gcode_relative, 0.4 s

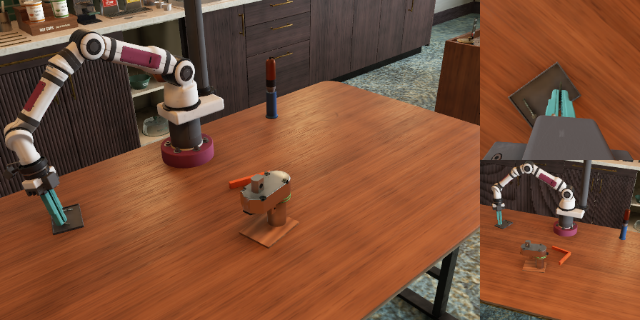R 98 -458 22, 18 12 -98, 56 -83 0, 4. Camera 1208 -676 737, -70 52 -49, 61 79 -5

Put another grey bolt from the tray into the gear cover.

G91 G1 X12.5 Y11.6 Z23.4 A2.2 B-1.0 C-4.9 S0.4
